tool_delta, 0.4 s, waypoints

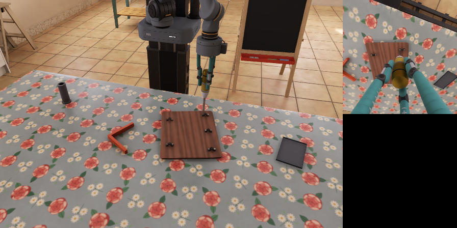R 142 579 982, -1 100 -6, 74 5 67, 36. Base. Camera 766, -1 60 80, 100 1 0

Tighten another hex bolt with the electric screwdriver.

R514511506502495499464 B500501500
